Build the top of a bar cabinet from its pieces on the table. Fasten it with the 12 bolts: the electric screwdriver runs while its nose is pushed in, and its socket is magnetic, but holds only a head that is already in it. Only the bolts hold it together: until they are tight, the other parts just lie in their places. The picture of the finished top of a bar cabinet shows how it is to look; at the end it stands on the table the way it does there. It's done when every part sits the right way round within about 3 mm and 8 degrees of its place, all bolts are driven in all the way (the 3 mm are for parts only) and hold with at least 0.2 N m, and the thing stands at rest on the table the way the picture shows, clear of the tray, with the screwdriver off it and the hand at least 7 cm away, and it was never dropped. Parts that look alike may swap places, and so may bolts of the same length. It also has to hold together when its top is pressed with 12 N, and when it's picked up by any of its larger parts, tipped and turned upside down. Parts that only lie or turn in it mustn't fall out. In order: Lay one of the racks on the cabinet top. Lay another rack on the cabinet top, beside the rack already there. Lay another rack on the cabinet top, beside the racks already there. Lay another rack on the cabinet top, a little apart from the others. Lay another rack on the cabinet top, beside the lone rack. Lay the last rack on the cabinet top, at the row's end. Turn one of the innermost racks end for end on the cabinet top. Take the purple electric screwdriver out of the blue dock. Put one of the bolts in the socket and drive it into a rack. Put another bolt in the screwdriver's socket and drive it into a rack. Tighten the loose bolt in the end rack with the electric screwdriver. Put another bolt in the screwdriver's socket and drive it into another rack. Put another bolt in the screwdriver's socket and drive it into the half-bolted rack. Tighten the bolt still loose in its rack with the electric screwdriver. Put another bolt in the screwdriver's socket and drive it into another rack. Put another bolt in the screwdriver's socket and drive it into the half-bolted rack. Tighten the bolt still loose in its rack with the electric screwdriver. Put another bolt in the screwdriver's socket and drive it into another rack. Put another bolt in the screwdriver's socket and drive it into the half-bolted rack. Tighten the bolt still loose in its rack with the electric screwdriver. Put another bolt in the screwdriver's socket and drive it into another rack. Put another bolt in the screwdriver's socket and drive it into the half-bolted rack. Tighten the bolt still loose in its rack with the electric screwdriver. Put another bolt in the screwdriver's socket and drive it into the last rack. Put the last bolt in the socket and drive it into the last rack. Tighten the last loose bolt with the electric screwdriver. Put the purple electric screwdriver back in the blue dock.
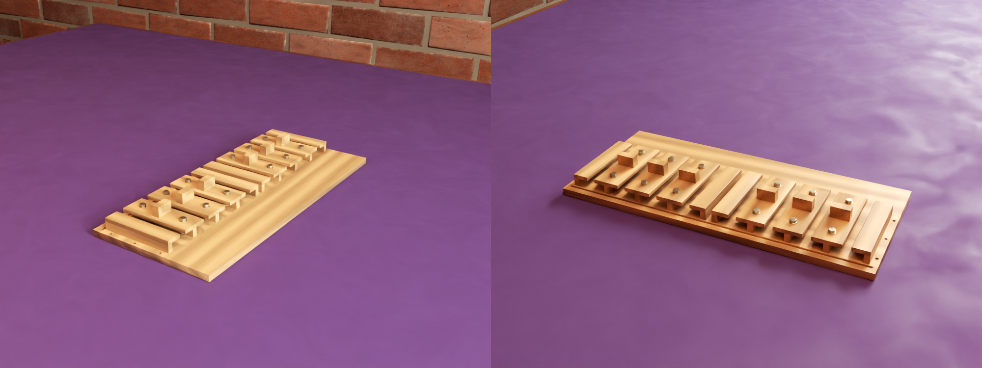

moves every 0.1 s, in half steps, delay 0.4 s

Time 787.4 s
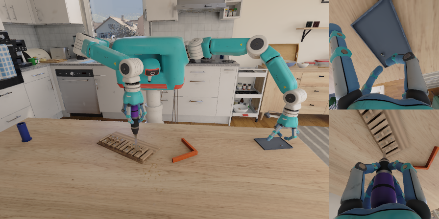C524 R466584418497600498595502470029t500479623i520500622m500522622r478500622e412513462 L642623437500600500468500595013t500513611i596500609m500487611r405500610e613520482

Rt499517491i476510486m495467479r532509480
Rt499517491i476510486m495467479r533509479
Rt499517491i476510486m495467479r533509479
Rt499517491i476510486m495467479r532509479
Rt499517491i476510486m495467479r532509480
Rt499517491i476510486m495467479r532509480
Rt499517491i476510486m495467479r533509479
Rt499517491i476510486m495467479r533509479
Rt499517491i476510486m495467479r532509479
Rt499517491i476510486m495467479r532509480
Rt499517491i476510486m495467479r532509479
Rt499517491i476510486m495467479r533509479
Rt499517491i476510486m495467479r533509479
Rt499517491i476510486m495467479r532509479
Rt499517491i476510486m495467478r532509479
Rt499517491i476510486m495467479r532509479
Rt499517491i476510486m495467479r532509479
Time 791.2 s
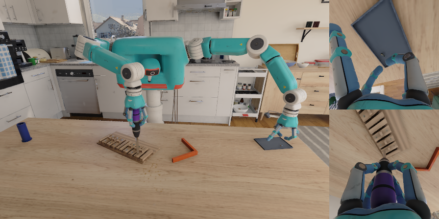C524 R467588419497600498595502470029t500480623i520500622m500522622r478500622e413516462 L642623437500600500468501595013t500513611i596500609m500487611r405500610e613520482

Rt499517491i477510487m494467479r532509479
Rt499517491i477510487m494467479r532509479
Rt499517491i477510487m494468479r532509479
Rt499517491i477510487m494468479r532509479
Rt499517491i478510487m494468479r532509479
Rt499517492i478510488m494467479r532509480
Rt499517492i478510488m494467479r532509480
Rt499517491i478510488m494468479r533509479
Rt499517491i478510488m494467479r533509479
Rt499517491i478510488m494467479r532509479
R499492504t499517492i478510488m494467479r532509480
R499490504t499517491i478510488m494468479r532509479
Rt499517491i478510488m494467479r533509479
Rt499517491i478510488m494467479r533509479
Rt499517491i478510488m494467479r532509479
R499498502t499517491i478510488m494467479r532509479
R499500502t499517491i478510488m494467479r532509479
R501500502t499517491i478510488m494467479r532509479
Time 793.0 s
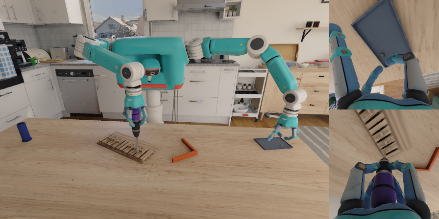C524 R467588419497600498595502470029t500479623i520500622m500522622r478500622e412516462 L642623437500600500468500595013t500513611i596500609m500487611r405500610e613520482

R499494502t499517491i478510488m494468479r532509479
R499494502t499517491i478510488m494468479r532509480
Rt499517491i478510488m493468479r532509480
Rt499517491i478510488m493467479r532509480
Rt499517491i478510488m493467478r532509479
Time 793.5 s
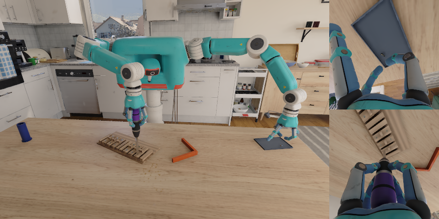C524 R467588419497600498595502470029t500480623i520500622m500522622r478500622e412516462 L642623437500600500468501595013t500513611i596500609m500487611r405500610e613520482

Rt499517491i478510488m493467479r532509479
Rt499517492i478510489m493468479r532509480
Rt499517491i478510488m493468479r532509480
Rt499517491i478510488m493467478r532509479
Rt499517491i478510488m493467478r533509479
Rt499517491i478510488m493467479r532509479
Rt499517491i478510488m493468478r532509479
Rt499517491i478510488m493468478r532509479
Rt499517491i478510488m493467479r532509479
Rt499517491i478510488m493468479r532509479
Rt499517491i478510488m493468479r532509479
R501492502t499517491i478510488m493468479r532509479
R501490502t499517491i478510488m493468479r532509479
Rt499517491i478510488m493468479r532509479
R502494501t499517491i478510488m493468479r532509479
R500496500t499517492i478510489m493468479r532509480
R499498502t499517492i478510489m493468479r532509480
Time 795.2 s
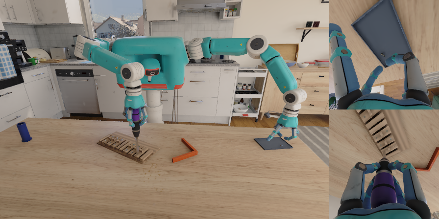C524 R467588419497600498595502470029t500479623i520500622m500522622r478500622e412516462 L642623437500600500468500595013t500513611i596500609m500487611r405500610e613520482

R499500502t499517491i478510488m493468479r532509479
R501500502t499517491i478510488m493468479r532509479
R499494502t499517491i478510488m493468479r532509479
Rt499517491i478510488m493468479r532509480
Rt499517491i478510488m493468479r532509480
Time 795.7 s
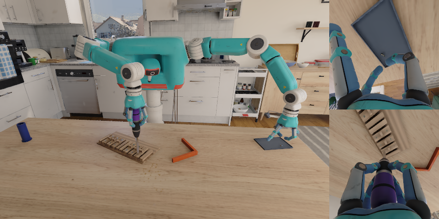C524 R467588419497600498595502470029t500479623i521500622m500522622r478500622e413516462 L642623437500600500468501595013t500513611i596500609m500487611r405500610e613520482

Rt499517491i478510488m493468479r532509480
R501494502t499517491i478510488m493468479r532509480
Rt499517491i478510488m493468479r532509480
Rt499517491i478510488m493468479r532509480
Rt499517491i478510488m493468479r532509480
Rt499517491i479510488m493468479r532509480
Rt499517491i479510488m493468479r532509480
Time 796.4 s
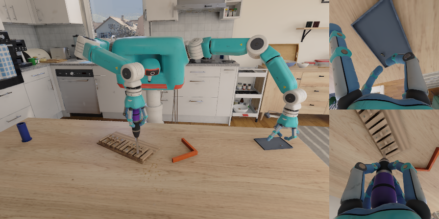C524 R467589419497600498595502470029t500479623i521500622m500522622r478500622e413516462 L642623437500600500468500595013t500513611i596500609m500487611r405500610e613520482

Rt499517491i479510488m493468479r532509480
Rt499517491i479510488m493468479r532509480
Rt499517491i479510488m493468479r532509480
Rt499517491i479510489m493468479r532509480
Rt499517491i479510489m493468479r532509480
Rt499517491i479510489m493468479r532509480
R499492502t499517491i479510489m493468479r532509480
R499490502t499517491i479510489m493468479r532509480
R501488504t499517491i479510489m493468479r532509480
Rt499517491i479510489m493468479r532509480
R501494502t499517491i479510489m493468479r532509480
R500496500t499517491i479510489m492468479r532509480
R499498502t499517491i479510489m492468479r532509480
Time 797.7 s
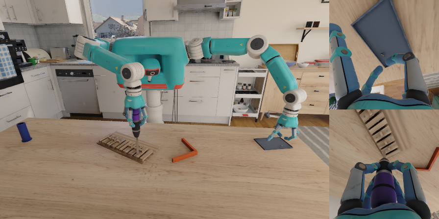C524 R467588419497600498595502470029t500479623i521500622m500522622r478500622e412516462 L642623437500600500468500595013t500513611i596500609m500487611r405500610e613520482

R499500502t498517491i479510489m492468479r532509480
R501500502t498517491i479510489m492468479r532509480
R501500502t498517491i479510489m492468479r532509480
R499494502t498517491i479510489m492468479r532509480
Rt498517491i479510489m492468479r531509480
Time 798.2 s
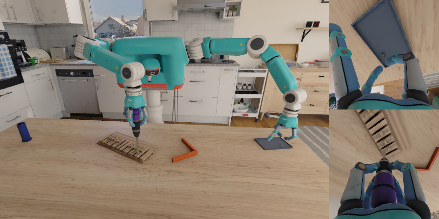C524 R467588419497600498595502470029t500479623i521500622m500522622r478500622e412516462 L642623437500600500468500595013t500513611i596500609m500487611r405500610e613520482

Rt498517491i479510489m492468479r532509480
Rt498517491i479510489m492468479r532509480
Rt498517491i479510489m492468479r532509480
Rt498517491i479510489m492468479r532509480
Rt498517491i479510489m492468479r532509480
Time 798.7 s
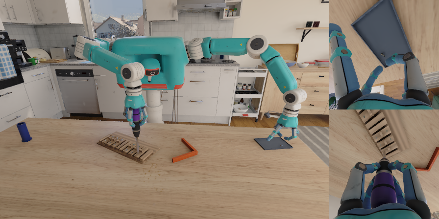C524 R467588419497600498595502470029t500479623i521500622m500522622r478500622e412516462 L642623437500600500468500595013t500513611i596500609m500487611r405500610e613520482

Rt498517491i479510489m492468479r532509480
Rt498517491i479510489m492468479r532509480
Rt498517491i479510489m492468479r532509480
Rt498517491i479510489m492468479r532509480
Rt498517491i479510489m492468479r532509480
Rt498517491i479510489m492468479r532509480
Rt498517491i479510489m492468479r532509480
Rt498517491i479510489m492468479r532509480
Rt498517491i479510489m492468479r532509480
R501492502t498517491i479510489m492468479r532509480
R499490502t498517491i479510489m492468479r532509480
Rt498517491i479510489m492468479r532509480
R500492500t498517491i479510489m492468479r532509480
R500496500t498517491i479510489m492468479r532509480
R501498502t498517491i480510489m492468479r532509480
R501500502t498517491i480510489m492468479r532509480
R501500502t498517491i480510489m492468479r532509480
R499500502t498517492i480510490m492468479r532509480
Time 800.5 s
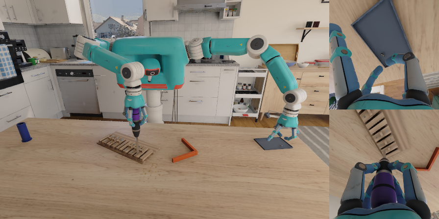C524 R467588419497600498595502470029t500479623i521500622m500522622r478500622e412516462 L642623437500600500468500595013t500513611i596500609m500487611r405500610e613520482

R499498502t498517492i480510490m492468479r532509480
R499498502t498517492i480510490m492468479r532509480
R501498502t498517491i480510489m492468479r532509480
R501498502t498517491i479510489m492468479r532509480
R501500502t498517491i480510489m492468479r532509480
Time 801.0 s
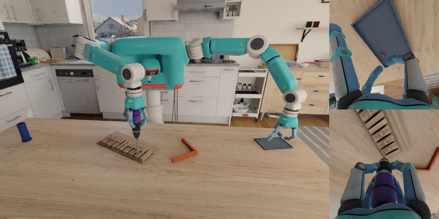C524 R467589419497600498595502470029t500479623i521500622m500522622r478500622e413517462 L642623437500600500468500595013t500513611i596500609m500487611r405500610e613520482

Rt498517491i480510489m492468479r532509480
R499494502t498517491i480510489m492468479r532509480
Rt498517492i480510490m492468479r531509481
Rt498517491i480510489m492468479r532509480
Rt498517491i480510489m492468479r532509480
Rt498517491i480510489m492468479r532509480
Rt498517491i480510489m492468479r532509480
Rt498517491i480510489m492468479r532509480
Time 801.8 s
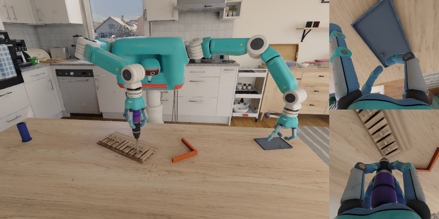C524 R467590419497600498595502470029t500479623i521500622m500522622r478500622e413517462 L642623437500600500468500595013t500513611i596500609m500487611r405500610e613520482

Rt498517491i480510489m492468479r532509480
Rt498517491i480510489m492468479r532509480
Rt498517491i480510489m492468479r532509480
Rt498517491i480510489m492468479r532509480
Rt498517491i480510489m492468479r532509480
Rt498517491i480510489m492468479r532509480
Rt498517491i480510489m492468479r532509480
Rt498517491i480510489m492468479r532509480
R499492502t498517491i480510489m492468479r532509480
R499490502t498517491i480510489m492468479r532509480
Rt498517491i480510489m492468479r532509480
Rt498517491i480510489m492468479r532509480
Rt498517491i480510489m492468479r532509480
R499496502t498517491i480510489m492468479r532509480
R499498502t498517491i480510489m492468479r532509480
R501498502t498517491i480510489m492468479r532509480
R501498502t498517491i480510489m492468479r532509480
R501498502t498517491i480510489m492468479r532509480
R499500502t498517491i480510489m492468479r532509480
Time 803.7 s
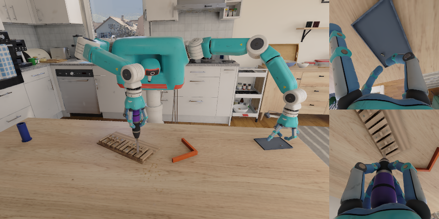C524 R467590419497600498595502470029t500479623i521500622m500522622r478500622e413517462 L642623437500600500468500595013t500513611i596500609m500487611r405500610e613520482

R499494502t498517491i480510489m492468479r532509480
Rt498517492i480510490m492468479r531509481
Rt498517491i480510489m492468479r532509480
Rt498517491i480510489m492468479r532509480
Rt498517491i480510489m492468479r532509480
Rt498517491i480510489m492468479r532509480
Rt498517491i480510489m492468479r532509480
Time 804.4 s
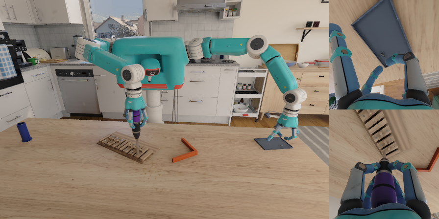C524 R467590419497600498595502470029t500479623i521500622m500522622r478500622e413517462 L642623437500600500468500595013t500513611i596500609m500487611r405500610e613520482

Rt498517491i480510489m492468479r532509480
Rt498517491i480510489m492468479r532509480
Rt498517491i480510489m492468479r532509480
Rt498517491i480510490m492468479r532509480
Rt498517491i480510490m492468479r532509480
Rt498517491i480510489m492468479r532509480
Rt498517491i480510489m492468479r532509480
Rt498517491i480510489m492468479r532509480
Rt498517491i480510489m492468479r532509480
Rt498517491i480510489m492468479r532509480 L499500502t500499499m500502499r498500498
Rt498517491i480510489m492468479r532509480 L501506502t500496498i498500501m500505497r500500499
Rt498517491i480510489m492468479r532509480 L502514501500502500500t500494497i495500504m500508495r503500502
Rt498517491i480510489m492468479r532509480 L502524501500504500500t500495497i495500504m500508495r505500504
Rt498517491i480510489m492468479r532509480 L502530501t500496498i495500504r505500504
Rt498517491i480510489m492468479r532509480 L502530501500502500500t500503503i504500497m500496504r493500494
Rt498517491i480510489m492468479r532509480 L504524501500502500500
Rt498517491i480510489m492468479r532509480 L503518503r492500493
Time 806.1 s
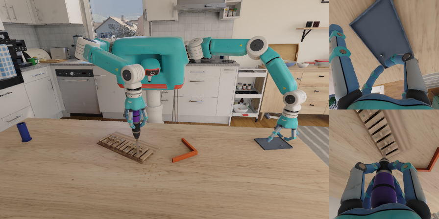C524 R467590419497600498595502470029t500479623i521500622m500522622r478500622e413518462 L642625437500600500469500595006t500510610i594500610m500490609r408500612e612521481

Rt498517491i480510489m492468479r532509480 L499512502r497500497
Rt498517491i480510489m492468479r532509480 L499508504r497500497
Rt498517491i480510489m492468479r532509480 L498502506
Rt498517491i480510489m492468479r532509480 L498500508r497500497
Rt498517491i480510489m492468479r532509480 L498500508m500499500r497500497
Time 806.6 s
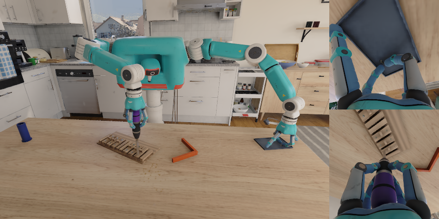C524 R467590419497600498595502470029t500479623i521500622m500522622r478500622e413517462 L643633437500600500471500596007t500511611i596500609m500490611r406500611e611529479

Rt498517491i480510489m492468479r532509480 L498502506r497500497
Rt498517491i480510489m492468479r532509480 L499502504
Rt498517491i480510489m492468479r532509480 Lr497500497
Rt498517491i480510489m492468479r532509480
Rt498517491i480510489m492468479r532509480
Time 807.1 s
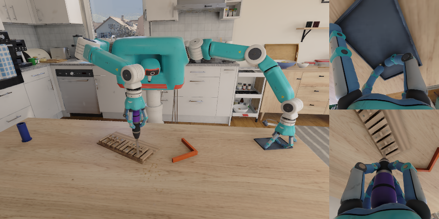C524 R467590419497600498595502470029t500479623i521500622m500522622r478500622e413518462 L643634438500600500471500596008t500511611i596500608m500489611r407500612e611530479

Rt498517491i480510489m492468479r532509480
Rt498517491i480510489m492468479r532509480 Lm500499501
Rt498517491i480510489m492468479r532509480
R502496501t498517491i480510489m492468479r532509480 L499502502
R501498502t498517491i480510489m492468479r532509480 L499504502t500496501m500504501r495500496
R501500502t498517491i480510489m492468479r532509480
R499502502t498517491i480510489m492468479r532509480 Lt500495500m500504500
R500506500t498517491i480510489m492468479r531509480 Lt500495500m500505500
R500506500t498517491i480510490m492468479r531509481 Lm500505500
R501506502t498517491i480510490m492468479r531509481
Rt498517491i480510490m492468479r531509481 Lt500499499m500503498
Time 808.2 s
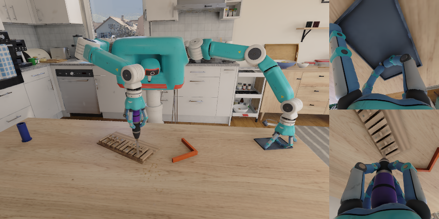C524 R467590419497600498595502470029t500480623i521500622m500522622r478500622e413518462 L643634438501600499471501596003t500507611i596500608m500491611r406500610e611530479

Rt498517492i480510490m492468479r531509481 Lt500497497i498500502m500505496r502500501
Rt498517492i480510490m492468479r531509481 Li496500503r504500503
Rt498517491i480510490m492468479r531509481 Li495500504r504500504
Rt498517491i480510490m492468479r531509481 Li495500504m500505496r503500502
Rt498517491i480510490m492468479r531509481 Li495500504m500506495r501500501
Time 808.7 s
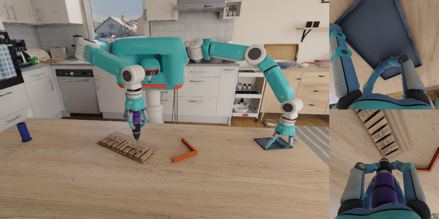C524 R467591419497600498595502470029t500480623i521500622m500522622r478500622e413518462 L643634438501600499471501596000t500504611i596500608m500493611r404500609e611530479

Rt498517491i480510490m492468479r531509481 Lt500496497i495500504m500508495r502500502
Rt498517491i480510490m492468479r531509481 L499498504i495500504m500508495r506500504
Rt498517491i480510490m492468479r531509481 L499494504t500495497i495500504r505500503
Rt498517491i480510490m492468479r531509481 L499490502i495500504m500508494r505500503
Rt498517491i480510490m492468479r531509480 L499486502t500495496i494500504r505500503
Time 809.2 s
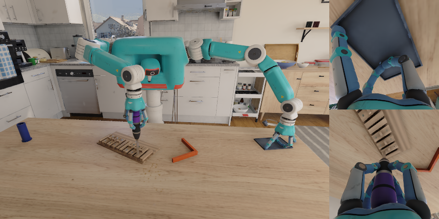C524 R467591419497600498595502470029t500480623i521500622m500522622r478500622e413518462 L643635438500600499471501596000t500504610i592500612m500493610r410500614e611530479

Rt498517491i480510490m492468479r531509480 L499486502m500508494r506500503
Rt498517491i480510490m492468479r531509481 L499488502r506500503
Rt498517491i480510490m492468479r531509481 Li496500502r505500503
Rt498517491i480510490m492468479r531509481 Li496500502r505500503
Rt498517491i480510490m492468479r531509481 Li495500503r504500502
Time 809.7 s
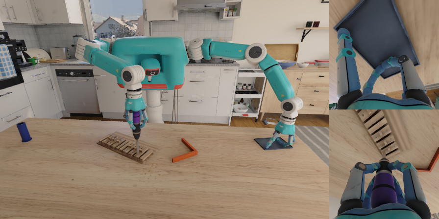C524 R467591419497600498595502470029t500480623i521500622m500522622r478500622e413518462 L642633438500600500471500596000t500504611i586500617m500493611r416500618e612528480

R499502502t498517491i480510490m492468479r531509481 L500496500i495500502r502500501
Rt498517491i480510490m492468479r531509481 Li496500502
Rt498517491i480510490m492468479r531509481 Lr501500500
Rt498517491i480510490m492468479r531509481 Li497500501r501500500
Rt498517491i480510490m492468479r531509481
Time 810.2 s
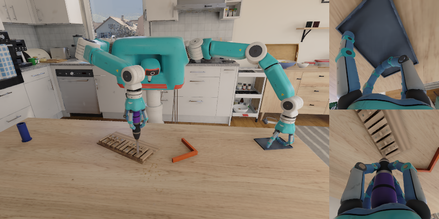C524 R467591419497600498595502470029t500480623i521500622m500522622r478500622e413518462 L642632438500600500471500596000t500504611i580500620m500493611r424500622e612527480

Rt498517491i480510490m492468479r531509481
Rt498517491i480510490m492468479r531509481
Rt498517491i480510490m492468479r531509481
Rt498517491i480510490m492468479r531509481
Rt498517491i480510490m492468479r531509481
Rt498517491i480510490m492468479r531509481
Rt498517491i480510490m492468479r531509481
Rt498517491i480510490m492468479r531509481
Rt498517491i480510490m492468479r531509481
Rt498517491i480510490m492468479r531509481
Rt498517491i480510490m492468479r531509481
Rt498517491i480510490m492468479r531509481
Rt498517491i480510490m492468479r531509481
Rt498517491i480510490m492468479r531509481
Rt498517491i480510490m492468479r531509481
Rt498517491i480510490m492468479r531509481
Rt498517491i480510490m492468479r531509481 Lm500507495
Rt498517491i480510490m492468479r531509481 Lt500497497m500506496
Rt498517491i480510490m492468479r531509481 Li501500500
Rt498517491i480510490m492468479r531509481 Lt500498498i502500499m500505497r498500499
Rt498517491i480510490m492468479r531509481 Li503500499r497500499
Rt498517491i480510490m492468479r531509481 Li503500498m500504497r496500498
Rt498517491i480510490m492468479r531509481 Li504500498r496500498
Rt498517491i480510490m492468479r531509481 Li504500498r496500498
Rt498517491i480510490m492468479r531509481 Lm500503498
Rt498517491i480510490m492468479r531509481 Li503500499r497500498
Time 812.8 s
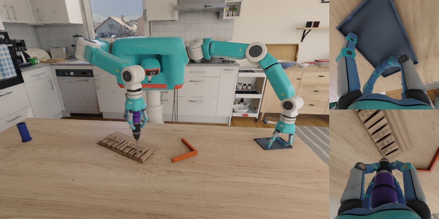C524 R467591419497600498595502470029t500480623i521500622m500522622r478500622e413518462 L642632438500600500471500596000t500504611i577500621m500493611r424500621e612527480

Rt498517491i480510490m492468479r531509481 Li502500499
R499500502500498500500t498517491i480510490m492468479r531509481 L499490502i502500499r498500499
R499498504500494500500t498517491i480510490m492468479r531509481 L499482502
R492496506499492496500t498517491i480510490m492468479r531509481 L500470500500502500500
R485494508497492491500t498517491i480510490m492468479r531509481 L498464499499506502500r499500500
R472496510493496481500t498517492i480510490m492468479r531509481 L487464500499518502500
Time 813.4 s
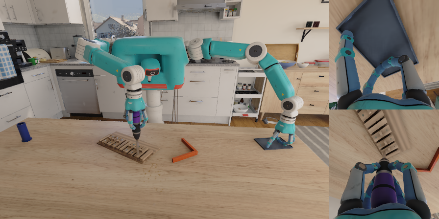C524 R467591419497600498595502470029t500480623i521500622m500522622r478500622e413518462 L642632438500600500471500596000t500504611i583500618m500493611r418500618e612527480

R463498514491498472500t498517492i480510490m492468479r531509481 L478470504499532504500
R458502515490500470500t498517491i480510490m492468479r532509480 L469480507500548506500r499500499
R458504515490500470500t498517491i480510490m492468479r532509480 L460488507500560508500r498500499
R458506515490500470500t498517491i480510490m492468479r531509480 L458492507497564510500
R458508515491500468500t498517492i480510490m492468479r531509481e412518530 L458492507497564510500r500500499
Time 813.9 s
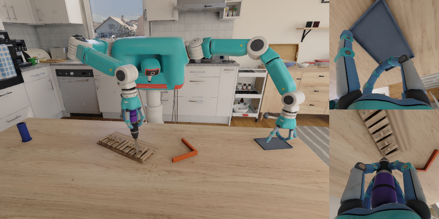C524 R463591420507600494596492475029t500479623i521500622m500522622r478500622e404517462 L641625438499600500480500598000t500504611i583500618m500493611r415500618e613521482

R458512515491500468500t498517492i480510490m492468479r532509481 L458492507495564509500r498500498
R461514513492500471500t498517491i480510490m492468479r532509480 L457494506495562511500
R471510512494500477500t498517491i480510490m492468479r532509480 L458494508495562511500r501500500
R483506508494500484500t498517491i480510490m492468479r532509480 L458492507493562510500
R491500503t498517491i480510490m492468479r532509480 L458492507491564510500r503500502
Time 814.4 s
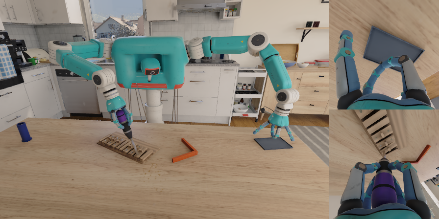C524 R453593424535592485590462477029t500479623i521500622m500522622r478500622e378521467 L630622439492600501535502594000t500504611i583500618m500493611r415500617e615517485

R497498503499500498500t498517491i480510490m492468479r532509480 L458492508491564510500
Rt498517491i480510490m492468479r532509480 L458492508489564509500
Rt498517491i480510490m492468479r532509480 L458492508488562511500
Rt498517491i480510490m492468479r532509480 L458492508488562511500
Rt498517491i480510490m492468479r532509480 L458492507486562511500
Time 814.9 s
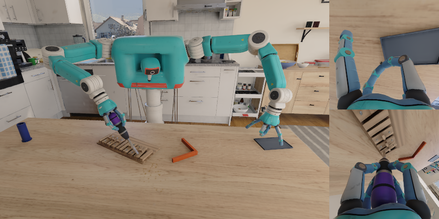C524 R447596425549585481583448479029t500479623i521500622m500522622r478500622e365527475 L618621441483599502581513558000t500504611i583500618m500493611r415500617e616515488

Rt498517491i480510490m492468479r532509480 L458492507486562511500
Rt498517491i480510490m492468479r532509480 L458492507484562512500
Rt498517491i480510490m492468479r532509480 L458490507484562512500
Rt498517491i480510490m492468479r532509480 L458490507482562511500
Rt498517491i480510490m492468479r532509480 L458492507480562511500
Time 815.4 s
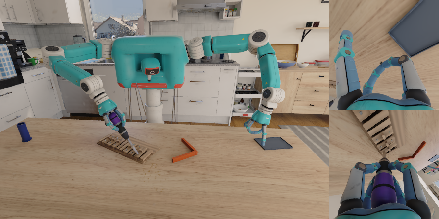C524 R447596425549585481583448479029t500479623i521500622m500522622r478500622e365527475 L607620443475597503597525502000t500504611i583500618m500493611r416500617e617515490

Rt498517491i480510490m492468479r532509480 L458492508480560511500
Rt498517491i480510490m492468479r532509480 L458494508480560511500
Rt498517491i480510490m492468479r532509480 L457494506480560513500
Rt498517491i480510490m492468479r532509480 L457494506478560512500
Rt498517491i480510490m492468479r532509480 L458492508476560512500
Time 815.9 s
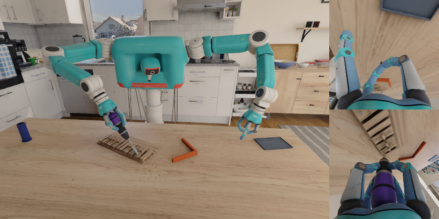C524 R447596425549585481583448479029t500479623i521500622m500522622r478500622e365527475 L595619444468595504578529445000t500504611i583500618m500493611r416500617e618515492

Rt498517491i480510490m492468479r532509480 L458492508476558512500
Rt498517491i480510490m492468479r532509480 L460492509475558514500e497500495
Rt498517491i480510490m492468479r532509480 L458492507473558513500
Rt498517491i480510489m492468479r532509480 L457492506473558513500
Rt498517491i480510490m492468479r532509480 L458492507471558512500
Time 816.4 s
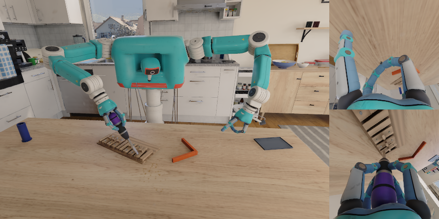C524 R447596425549585481583448479029t500479623i521500622m500522622r478500622e365527475 L583618446460592505533519408000t500504611i583500618m500493611r416500617e618516492

Rt498517491i480510490m492468479r532509480 L458492507471556512500
Rt498517491i480510490m492468479r532509480 L458492507469556512500
Rt498517491i480510490m492468479r532509480 L457492506469556514500
Rt498517491i480510490m492468479r532509480 L458492508469556514500
Rt498517491i480510490m492468479r532509480 L458492508467554513500
